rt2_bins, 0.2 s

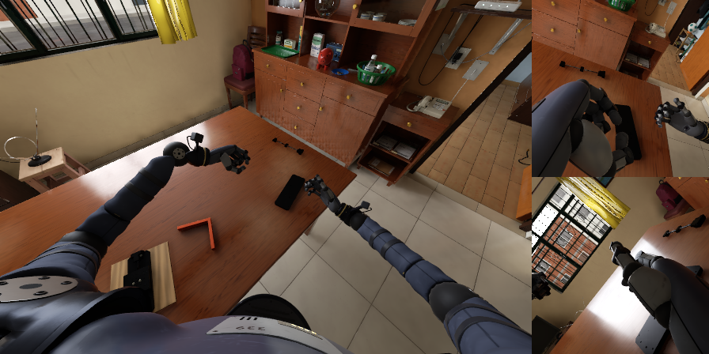R 546 -78 123, -14 99 5, 99 14 8, 0, tips 64 96 80, 23 81 105, 5 84 111, -13 79 106, -32 68 91. L 534 144 246, -16 -81 -56, -98 19 0, 3, tips 18 -34 107, 18 -61 108, 7 -43 74, -10 -41 66, -21 -40 60. Base. Head 9 50. Camera 128 12 699, 63 10 -77, 16 -99 0

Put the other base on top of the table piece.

0 127 125 128 128 129 127 255 128 128 128 128 128 128 128 128 128 128 128 128 128 128 128 128 125 128 129 128 127 247 128 128 128 128 128 128 128 128 128 128 128 128 128 128 128 165 129 138 128 128
